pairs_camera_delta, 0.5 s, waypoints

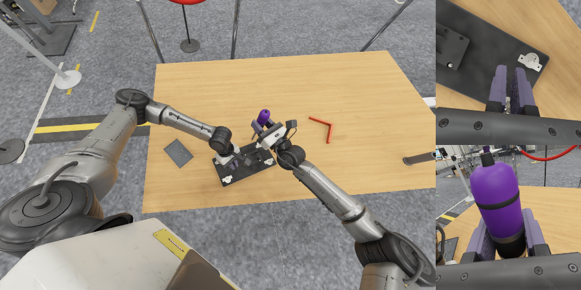R 159 -91 560, -55 -77 31, 83 -52 20, 36. L 67 88 659, 33 64 70, -76 62 -20, 10. Base. Head 34 68. Camera 1516, 0 -37 -93

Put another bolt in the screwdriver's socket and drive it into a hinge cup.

R: position x=-26 y=-39 z=+1 rotation rx=+0.4 ry=+1.6 rz=+4.3 grip=-35 | L: position x=-49 y=-20 z=-3 rotation rx=+7.0 ry=-3.7 rz=+3.6 grip=-1 | base forward=+0 left=+0 turn_left=+0.0
